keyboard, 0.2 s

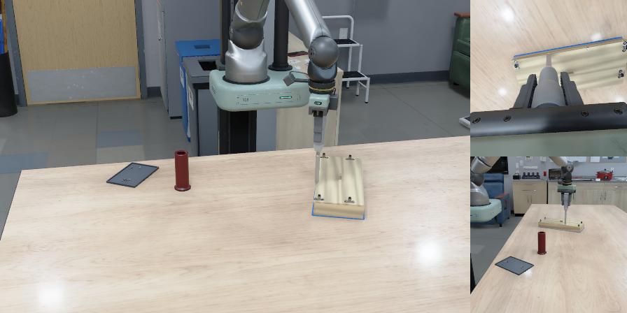R 223 583 1512, 0 100 0, 26 0 97, 35. Base. Camera 771, 0 39 92, 100 0 0

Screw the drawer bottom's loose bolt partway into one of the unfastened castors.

> f1 q7 x10
